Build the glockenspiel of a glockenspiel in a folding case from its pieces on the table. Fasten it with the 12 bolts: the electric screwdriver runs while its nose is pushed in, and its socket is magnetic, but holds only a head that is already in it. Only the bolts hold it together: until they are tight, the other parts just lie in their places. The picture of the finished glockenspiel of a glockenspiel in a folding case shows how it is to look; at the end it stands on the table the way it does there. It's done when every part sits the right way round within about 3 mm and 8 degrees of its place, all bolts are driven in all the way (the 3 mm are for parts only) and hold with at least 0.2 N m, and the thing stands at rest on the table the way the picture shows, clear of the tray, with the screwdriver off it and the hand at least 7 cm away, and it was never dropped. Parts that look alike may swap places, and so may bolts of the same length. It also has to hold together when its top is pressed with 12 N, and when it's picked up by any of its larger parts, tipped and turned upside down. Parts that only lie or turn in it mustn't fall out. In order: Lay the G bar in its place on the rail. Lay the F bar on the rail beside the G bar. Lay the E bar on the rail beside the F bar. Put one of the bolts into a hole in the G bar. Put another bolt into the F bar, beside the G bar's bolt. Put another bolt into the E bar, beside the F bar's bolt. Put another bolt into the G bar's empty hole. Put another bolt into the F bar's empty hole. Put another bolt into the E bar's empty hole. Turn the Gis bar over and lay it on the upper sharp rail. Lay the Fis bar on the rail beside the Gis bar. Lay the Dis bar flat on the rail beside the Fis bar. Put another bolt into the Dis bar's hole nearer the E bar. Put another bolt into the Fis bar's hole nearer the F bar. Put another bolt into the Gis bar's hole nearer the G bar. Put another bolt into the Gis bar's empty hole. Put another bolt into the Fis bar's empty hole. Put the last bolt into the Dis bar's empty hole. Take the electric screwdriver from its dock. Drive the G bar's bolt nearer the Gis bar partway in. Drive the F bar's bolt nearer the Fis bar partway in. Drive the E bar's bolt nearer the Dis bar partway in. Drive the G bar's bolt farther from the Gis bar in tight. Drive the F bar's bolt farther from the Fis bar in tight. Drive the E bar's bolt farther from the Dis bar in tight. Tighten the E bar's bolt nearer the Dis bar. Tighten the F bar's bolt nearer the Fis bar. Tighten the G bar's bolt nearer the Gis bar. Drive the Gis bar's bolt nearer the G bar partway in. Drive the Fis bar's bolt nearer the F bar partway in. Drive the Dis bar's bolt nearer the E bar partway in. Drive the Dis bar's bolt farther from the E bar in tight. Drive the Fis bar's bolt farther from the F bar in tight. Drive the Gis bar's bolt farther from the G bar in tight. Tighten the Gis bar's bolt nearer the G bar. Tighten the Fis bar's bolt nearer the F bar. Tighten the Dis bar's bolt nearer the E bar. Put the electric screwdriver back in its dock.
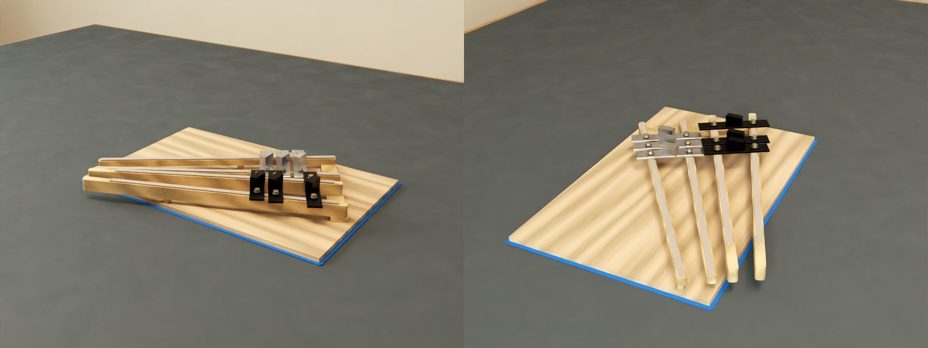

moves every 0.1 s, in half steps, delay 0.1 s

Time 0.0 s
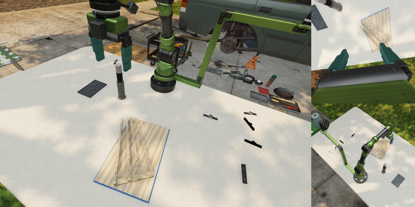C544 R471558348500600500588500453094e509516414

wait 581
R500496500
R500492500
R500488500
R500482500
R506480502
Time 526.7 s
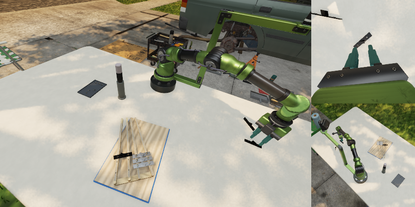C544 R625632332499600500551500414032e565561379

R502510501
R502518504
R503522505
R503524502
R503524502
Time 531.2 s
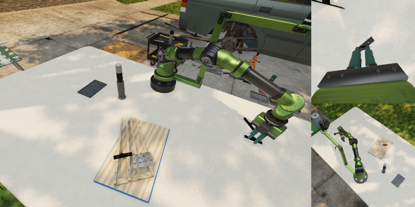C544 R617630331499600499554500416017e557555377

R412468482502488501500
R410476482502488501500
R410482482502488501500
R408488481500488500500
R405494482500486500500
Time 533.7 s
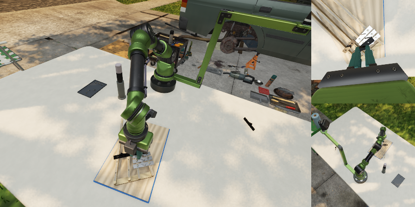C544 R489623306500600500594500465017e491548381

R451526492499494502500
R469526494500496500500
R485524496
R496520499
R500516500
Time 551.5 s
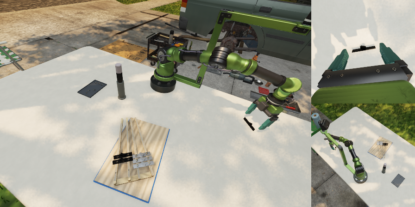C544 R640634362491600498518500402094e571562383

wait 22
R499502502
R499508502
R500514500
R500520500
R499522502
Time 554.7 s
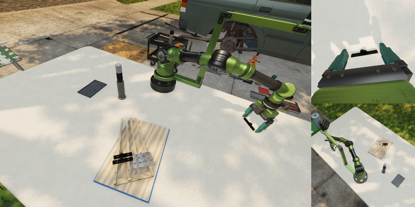C544 R639641363491600498518500402094e571565382

R500500500500500500497
R500500500
hold
R500500500500500500497
R500500500500500500497
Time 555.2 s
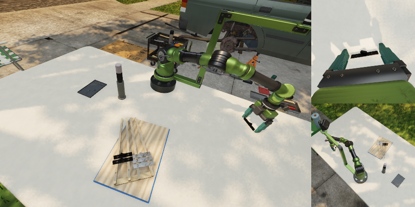C544 R639642363491600498518500402090e571565382

hold
R500500500500500500497
hold
R500500500500500500497
hold
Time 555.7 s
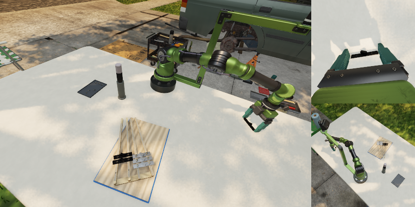C544 R639642363491600498518500402082e571565382

R500500500500500500497
hold
hold
hold
R500500500500500500497
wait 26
R500496500
R500492500e497504495
R500488500
R497484498
R494476498502498497500
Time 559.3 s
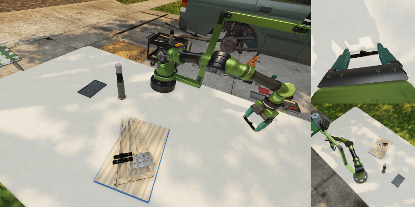C544 R639640363491600498518500402082e570565381

R484472495506496489500e460482476
R471466488509494482500
R456462481515492474500
R443462476519490466500
R432462470521488460500
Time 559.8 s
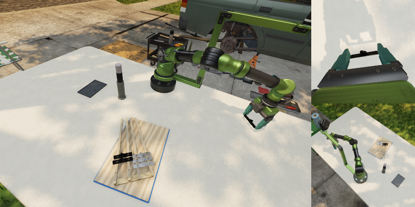C544 R633632360504600505522504403082e556560375

R427466470523486454500
R423476468523486452500
R423488465520486452500
R424502464519488454500
R425516466519490454500
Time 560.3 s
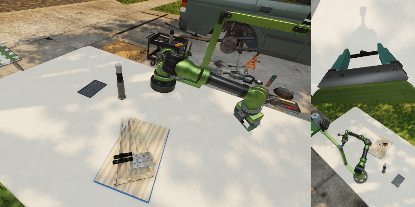C544 R613624352542587527538510408082e517565365

R425524466517490452500e403606508
R426530468514490453500
R432534470513492457500
R441536474511492463500
R455536480508494473500
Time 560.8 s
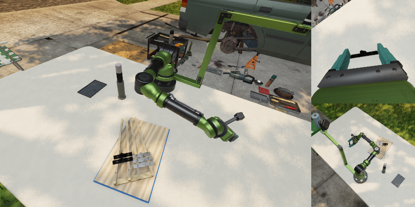C544 R593631343571556543549504413082e493591368

R471532488505496484500
R487522495503498490500
R496514499
R498508499
hold
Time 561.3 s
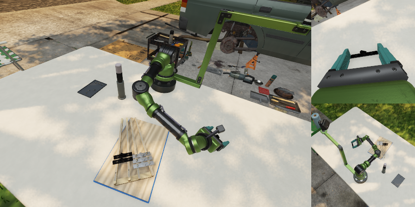C544 R586638340577542547552500415082e490601370

hold
hold
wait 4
R500502500
R500506500
R500506500
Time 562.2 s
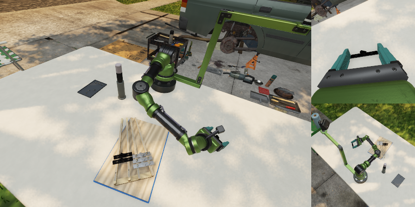C544 R586639340577542547552500415082e491601370

R500506500
hold
hold
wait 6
Re508438486
hold
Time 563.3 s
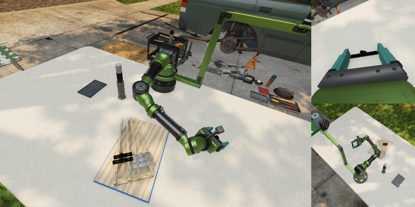C544 R586639340578541547552500415082e491602370

hold
hold
R500506500499500502512
hold
hold
hold
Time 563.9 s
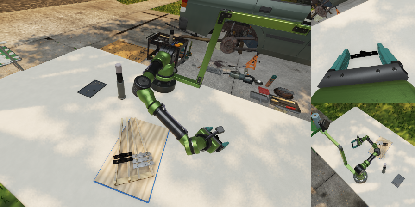C544 R586639339578542547552500414091e492594369

hold
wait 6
Re513458493
hold
hold
hold
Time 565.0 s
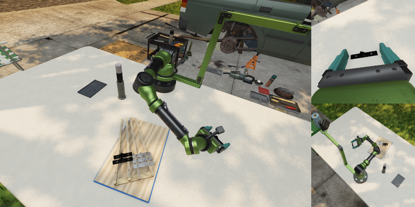C544 R586639339578542547552500415093e493588368

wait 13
R500504503
R500500503
R500494503
R500486500
R498478499500500503500
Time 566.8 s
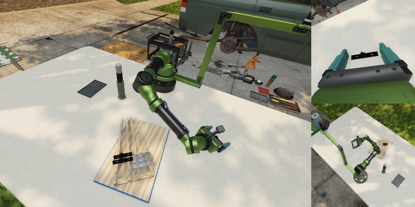C544 R586638340577542547552500415094e493588368

R497474500499502504497
R497472500497504513500
R498474499497506523500
R496474499494508536497
R493476499493512545500
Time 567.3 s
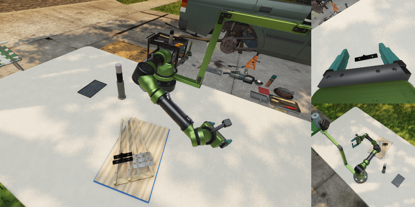C544 R586631340572553544549505413087e493578368

R491478498489516550497e531402519
R491482498486518553500
R492486497486520553497
R491492498486522553500
R490500497482524552497
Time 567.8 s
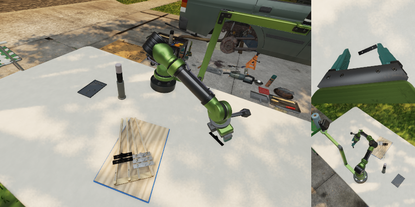C544 R583626339544586526528514405082e503551374

R490508497481524551500
R491516498481522546497
R493520499482520539500e562476515
R494520498485516529497
R496520499490512520500
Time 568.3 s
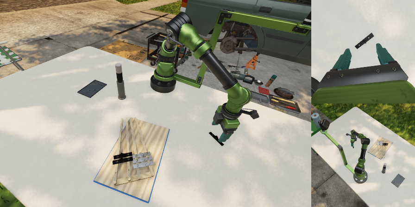C544 R581629338507600504504504400072e522537381

R497516500493506512497
R499510502
R500506500499500502497
hold
R500500500500500500497
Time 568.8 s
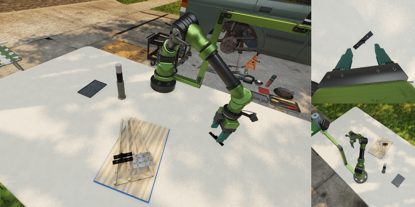C544 R580633338499600500500500400067e528536381

hold
R500500500501500498497
hold
R500500500500500500497
hold
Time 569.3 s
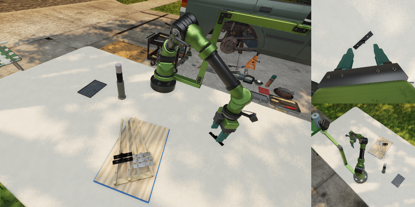C544 R580633338500600500500500400057e528537381

R500500500500500500497
hold
R500500500500500500497
hold
R500500500500500500497
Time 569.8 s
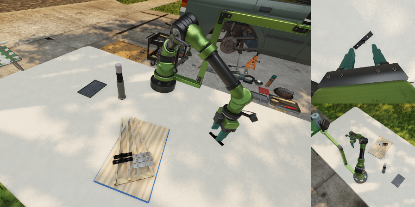C544 R580633338500600500500500400052e528537381

hold
R500500500500500500497
hold
R500500500500500500497
hold
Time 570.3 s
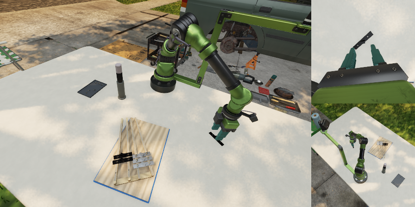C544 R580633338500600500500500400042e528537381

R500500500500500500497
hold
R500500500500500500497
hold
R500500500500500500497
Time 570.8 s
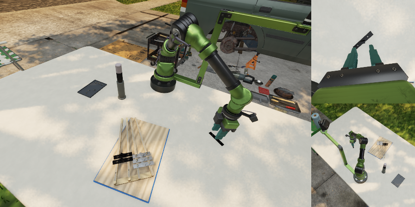C544 R580633338500600500500500400037e528537381

R500500500500500500495
R503506500
R506512499
R506518499
R506522499
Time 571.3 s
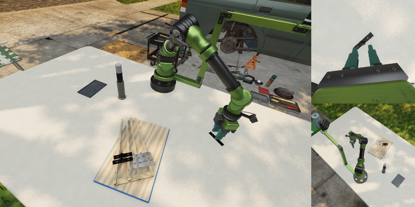C544 R581634338500600500500500400032e528537381

R504524501
R503522500
R500518500
R500514500
R500510500
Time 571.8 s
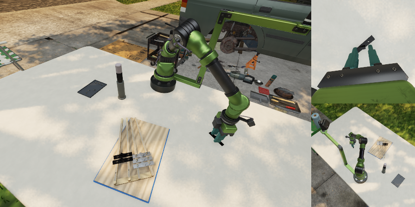C544 R582640338500600500500500400032e530540378

R500504500500500500468
hold
hold
hold
hold
